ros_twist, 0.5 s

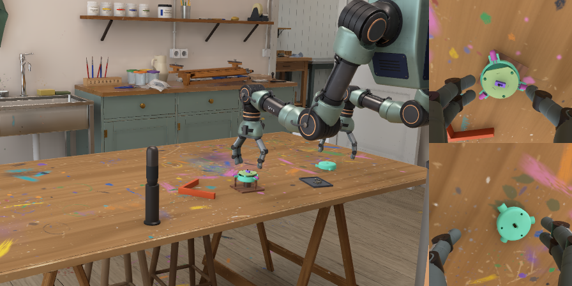R 552 -238 74, 11 7 -99, 82 55 13, 110, tips 0 -64 146, 12 63 147, -12 63 147. L 530 227 93, 1 1 -100, -95 -30 -1, 69, tips 0 44 145, 12 -42 146, -12 -42 147. Base. Camera -902 1394 553, 80 -57 -21, -57 -82 3

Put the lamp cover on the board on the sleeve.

right_twist: {linear: {x: 0.034, y: 0.000, z: -0.009}, angular: {x: -0.03, y: 0.12, z: -0.59}}
right_gripper: {position: 0.085}
right_thumb: {thumb_x: 0.000, thumb_y: 0.020, thumb_z: 0.000}
right_index: {index_x: 0.000, index_y: -0.021, index_z: 0.000}
right_middle: {middle_x: 0.000, middle_y: -0.023, middle_z: 0.000}
left_twist: {linear: {x: 0.000, y: 0.000, z: 0.000}, angular: {x: 0.00, y: 0.00, z: 0.00}}
left_gripper: {position: 0.069}
left_thumb: {thumb_x: 0.000, thumb_y: 0.000, thumb_z: 0.000}
left_index: {index_x: 0.000, index_y: 0.000, index_z: 0.000}
left_middle: {middle_x: 0.000, middle_y: 0.000, middle_z: 0.000}
cmd_vel: {linear: {x: 0.000, y: 0.000}, angular: {z: 0.000}}
